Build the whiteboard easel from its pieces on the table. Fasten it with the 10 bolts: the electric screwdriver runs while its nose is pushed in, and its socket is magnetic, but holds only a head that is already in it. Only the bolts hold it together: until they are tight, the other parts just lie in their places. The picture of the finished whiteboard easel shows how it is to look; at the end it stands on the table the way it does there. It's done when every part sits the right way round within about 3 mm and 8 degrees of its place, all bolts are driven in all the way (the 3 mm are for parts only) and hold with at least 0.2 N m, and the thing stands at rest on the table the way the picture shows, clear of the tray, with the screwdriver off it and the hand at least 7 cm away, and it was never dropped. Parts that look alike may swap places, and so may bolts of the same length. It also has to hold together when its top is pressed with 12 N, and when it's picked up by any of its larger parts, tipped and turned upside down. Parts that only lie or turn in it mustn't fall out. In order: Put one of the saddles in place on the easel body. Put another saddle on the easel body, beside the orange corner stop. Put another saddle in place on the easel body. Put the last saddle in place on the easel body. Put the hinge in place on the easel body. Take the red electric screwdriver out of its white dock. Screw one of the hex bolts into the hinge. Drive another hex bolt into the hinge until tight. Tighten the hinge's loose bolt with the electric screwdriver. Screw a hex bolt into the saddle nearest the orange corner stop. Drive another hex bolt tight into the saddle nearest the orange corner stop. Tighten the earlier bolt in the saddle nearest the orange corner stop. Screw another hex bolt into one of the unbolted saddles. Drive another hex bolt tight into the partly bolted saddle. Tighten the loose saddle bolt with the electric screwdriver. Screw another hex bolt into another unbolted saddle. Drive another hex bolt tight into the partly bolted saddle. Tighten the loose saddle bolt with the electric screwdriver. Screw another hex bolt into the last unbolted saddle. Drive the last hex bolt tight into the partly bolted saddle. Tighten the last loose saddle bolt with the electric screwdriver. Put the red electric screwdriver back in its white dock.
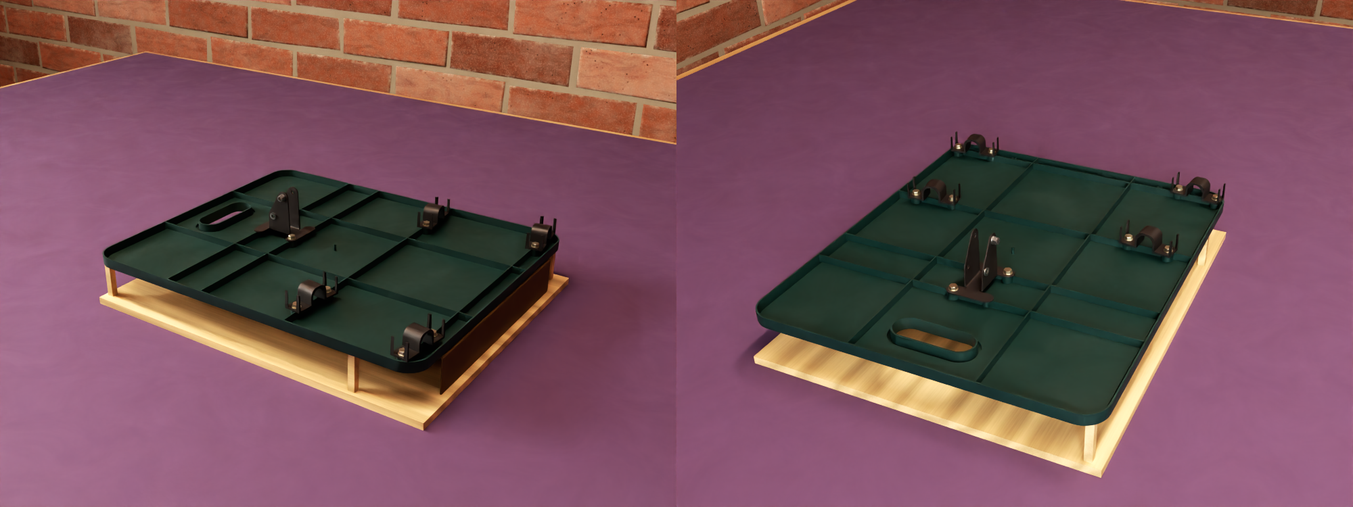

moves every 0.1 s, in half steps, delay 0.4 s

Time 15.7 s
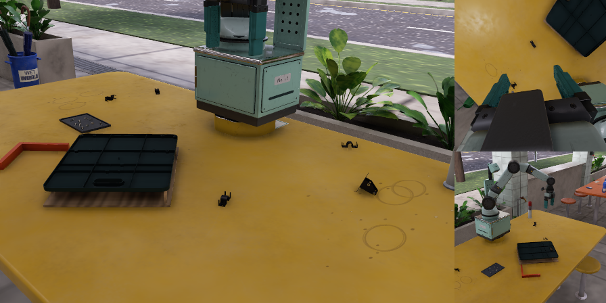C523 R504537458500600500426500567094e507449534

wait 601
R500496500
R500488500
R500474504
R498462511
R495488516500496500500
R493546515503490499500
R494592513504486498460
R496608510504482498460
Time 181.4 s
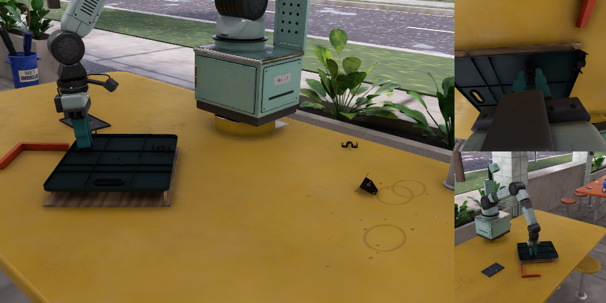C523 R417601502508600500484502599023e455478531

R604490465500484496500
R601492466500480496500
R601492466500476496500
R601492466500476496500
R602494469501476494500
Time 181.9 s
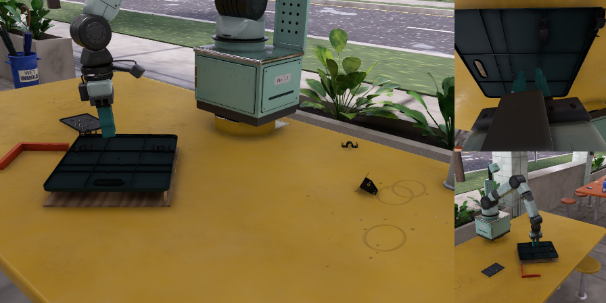C523 R439594494509600500476502597023e469469527

R605496471501474494500
R605498475500474496500
R608498477500476496500
R604496484503476495500
R608496489503476495500
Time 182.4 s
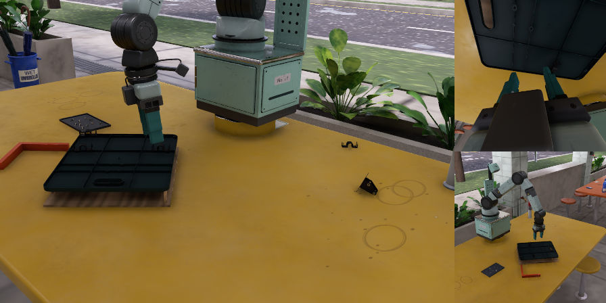C523 R466592486513599503456503590054e482466523

R609496492503476495500
R605496497503476495500
R606498500503474495500
R608500503504474498500
R609502506504476498500
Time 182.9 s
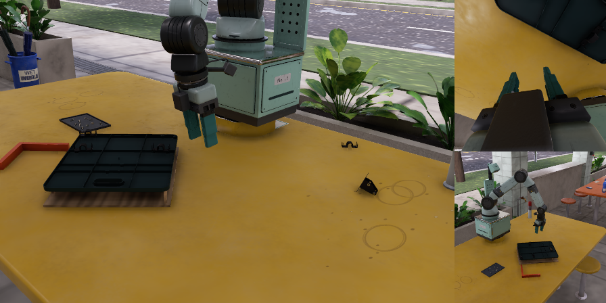C523 R495591481516598508436504577054e496465519

R608502512505476496500
R603502519505476496500
R597504525504476498500
R597506534504476498500
R596506543506474499500
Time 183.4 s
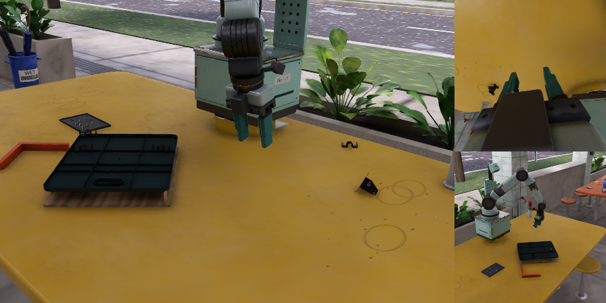C523 R524591482516597516420503560054e511466517

R589508550506476499500
R587512556506476499500
R579512566506476499500
R572512573504476500500
R566514580504476500500
